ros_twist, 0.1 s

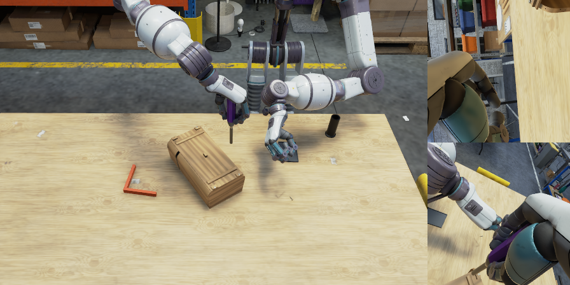R 626 -259 359, 0 0 -100, 26 96 0, 19, tips 22 37 153, 33 77 155, 9 78 154. L 672 -35 196, 56 62 -55, -77 63 -8, 0, tips 24 -44 133, 27 -73 135, 9 -55 93. Base. Camera 1587 -331 1260, -68 1 -73, 1 100 1

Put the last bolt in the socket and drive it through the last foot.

right_twist: {linear: {x: 0.000, y: 0.000, z: 0.000}, angular: {x: 0.00, y: 0.00, z: 0.00}}
right_gripper: {position: 0.005}
right_thumb: {thumb_x: 0.000, thumb_y: 0.000, thumb_z: 0.000}
right_index: {index_x: 0.000, index_y: 0.000, index_z: 0.000}
right_middle: {middle_x: 0.000, middle_y: 0.000, middle_z: 0.000}
left_twist: {linear: {x: -0.003, y: 0.036, z: -0.011}, angular: {x: -0.46, y: 0.43, z: -0.07}}
left_gripper: {position: 0.000}
left_thumb: {thumb_x: 0.000, thumb_y: 0.000, thumb_z: 0.000}
left_index: {index_x: 0.000, index_y: 0.000, index_z: 0.000}
left_middle: {middle_x: 0.000, middle_y: 0.000, middle_z: 0.000}
cmd_vel: {linear: {x: 0.000, y: 0.000}, angular: {z: 0.00}}
